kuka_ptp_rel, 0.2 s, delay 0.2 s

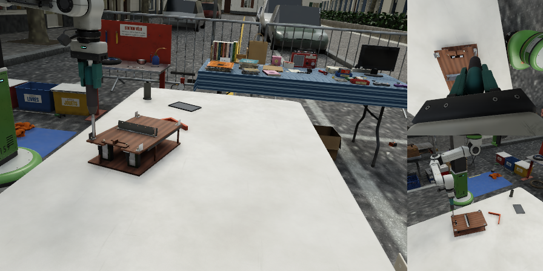R joints 105 79 -95 96 -101 86 93, 603 -376 1022, 0 0 -100, -99 17 0, 32. Torso joints 548. Base. Camera 1051 -1332 1266, -9 93 -36, 99 13 7

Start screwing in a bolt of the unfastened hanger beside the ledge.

PTP_REL {A1 -0.02, A2 -0.76, A3 0.87, A4 -0.16, A5 -0.48, A6 0.86, A7 15.07}
GRIP(0.0)
